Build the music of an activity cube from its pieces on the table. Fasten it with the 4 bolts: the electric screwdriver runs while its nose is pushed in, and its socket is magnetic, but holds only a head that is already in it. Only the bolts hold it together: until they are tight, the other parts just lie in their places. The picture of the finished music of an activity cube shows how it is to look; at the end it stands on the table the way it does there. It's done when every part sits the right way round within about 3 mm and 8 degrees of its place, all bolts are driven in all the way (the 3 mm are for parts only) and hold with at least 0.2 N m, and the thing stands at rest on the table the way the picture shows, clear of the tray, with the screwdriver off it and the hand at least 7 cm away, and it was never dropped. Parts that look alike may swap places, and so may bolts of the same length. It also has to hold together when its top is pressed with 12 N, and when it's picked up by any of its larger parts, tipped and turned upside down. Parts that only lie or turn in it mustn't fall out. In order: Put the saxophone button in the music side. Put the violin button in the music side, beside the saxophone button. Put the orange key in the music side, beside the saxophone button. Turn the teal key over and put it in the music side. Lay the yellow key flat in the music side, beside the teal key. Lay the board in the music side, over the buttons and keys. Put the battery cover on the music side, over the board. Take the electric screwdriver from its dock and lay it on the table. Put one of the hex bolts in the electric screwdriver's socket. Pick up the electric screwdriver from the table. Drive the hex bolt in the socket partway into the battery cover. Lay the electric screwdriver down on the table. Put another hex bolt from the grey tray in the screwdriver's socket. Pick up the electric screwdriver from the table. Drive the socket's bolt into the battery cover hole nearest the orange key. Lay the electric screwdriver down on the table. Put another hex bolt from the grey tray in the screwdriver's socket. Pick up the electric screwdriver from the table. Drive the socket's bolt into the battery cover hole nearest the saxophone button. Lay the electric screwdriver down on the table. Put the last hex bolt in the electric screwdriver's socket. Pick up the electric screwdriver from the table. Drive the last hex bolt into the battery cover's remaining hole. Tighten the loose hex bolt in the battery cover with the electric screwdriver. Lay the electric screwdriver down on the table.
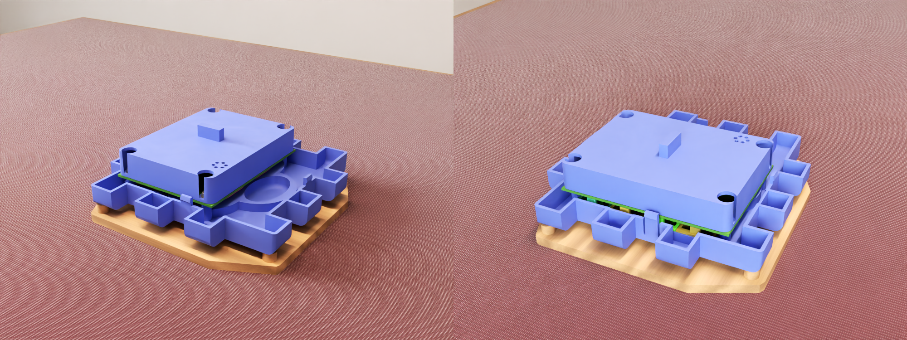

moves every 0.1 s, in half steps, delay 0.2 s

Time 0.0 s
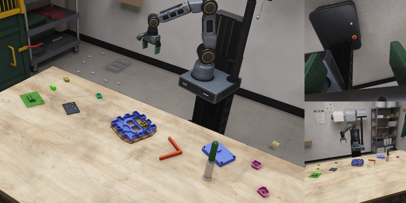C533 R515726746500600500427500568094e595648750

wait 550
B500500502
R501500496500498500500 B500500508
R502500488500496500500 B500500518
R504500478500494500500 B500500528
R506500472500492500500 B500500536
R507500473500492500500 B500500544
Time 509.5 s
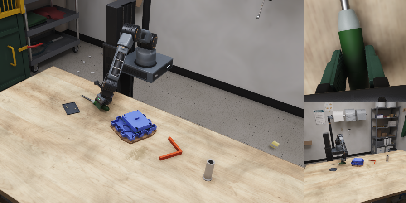C533 R443789676466591525559500581030e484687722

R514402490499504496500
R516396491499504496500
R519396490500504494500
R519396488501502492500
R519398488500500489500
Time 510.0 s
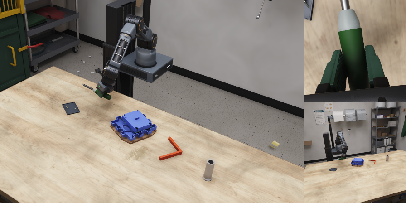C533 R446766674470592525561498579030e488675729

R522404486498498487500
R535420479495498479500
R552438467492496469500
R570464457489492460500
R586482448484490450500
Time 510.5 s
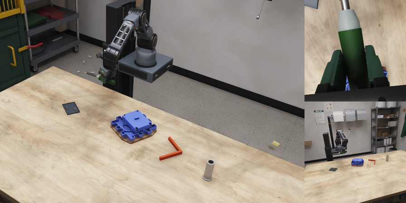C533 R453740670482596523561492579030e491669735

R595496442481492446500
R596500439479492446500
R596500439477492445500
R597496437474492446500
R599496435472494448500
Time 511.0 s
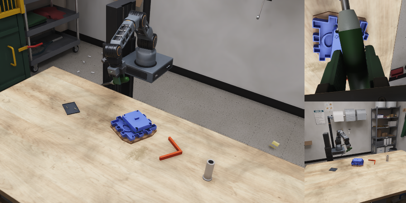C533 R476735656524597508548481586030e491672731

R599494437470496447500
R595496440469496449500
R591498441467498450500
R583504447467498454500
R572508453469498461500
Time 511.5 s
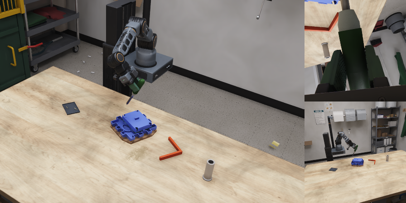C533 R502734640567573488533485593030e492679725

R553510464474500472500
R534510476483500481500
R517508489491500488500
hold
hold
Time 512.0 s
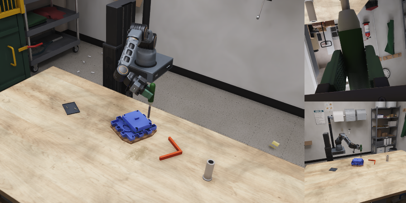C533 R519735629585546475528498596030e494686719

R500500500500500500500
hold
hold
hold
hold
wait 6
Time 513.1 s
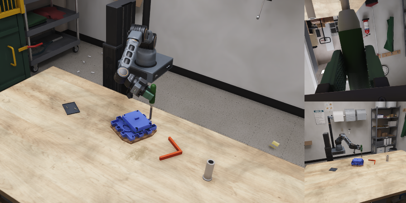C533 R520736628587542475528500596030e494687719

hold
hold
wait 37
R500500500
R500504500
R501508498
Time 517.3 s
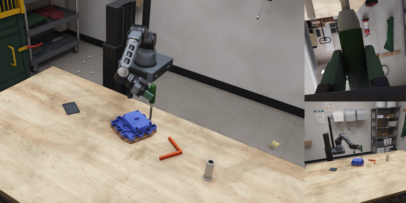C533 R520736628587542475528500596030e494687719

R501510498
R500508500
R500508500
R500508500
R500508500
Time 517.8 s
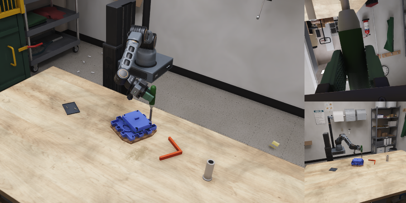C533 R520738628587542475528500596030e494688718

R500508500
R500508500
R500508500
R499508502
R499508502
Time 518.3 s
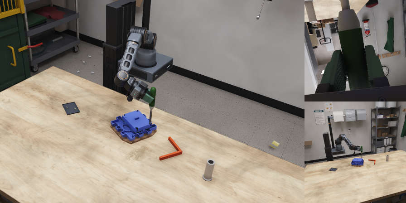C533 R520741627587542475528500596030e494689717

R500508500
R500508500
R499508502
R499508502
R500508500
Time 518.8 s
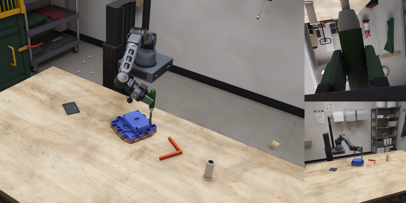C533 R520744627587542475528500596030e494690717

R500508500
R500508500
R500508500
R500506500
R500498500
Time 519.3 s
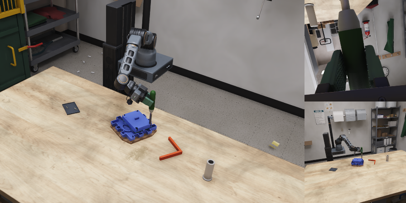C533 R520746628587542475528500596030e494691716

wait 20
R499500502
hold
R500502500
R500504500
R500506500
